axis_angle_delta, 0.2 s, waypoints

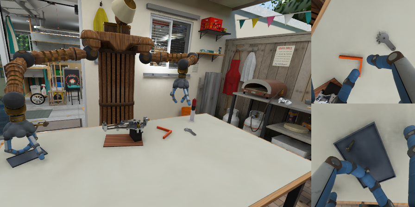R 657 -577 26, 0 0 -100, 80 -60 0, 0, tips 0 -8 162, 119 0 176, 0 9 162, -116 0 177. L 523 398 239, 0 0 -100, 0 100 0, 31, tips 0 25 179, 146 0 158, 0 -25 179, -146 0 158. Base. Camera 1549 -221 540, -89 36 -27, 36 93 7

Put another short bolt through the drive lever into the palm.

right position: 0.0 0.0 0.0; thumb: 0.0 0.8 -0.7; index: 0.0 0.0 0.0; middle: 0.0 -1.1 -0.8
left position: 0.0 0.0 0.0; thumb: 0.0 0.0 0.0; index: 0.0 0.0 0.0; middle: 0.0 0.0 0.0; ring: 0.0 0.0 0.0
base: 0.0 0.0 0.0
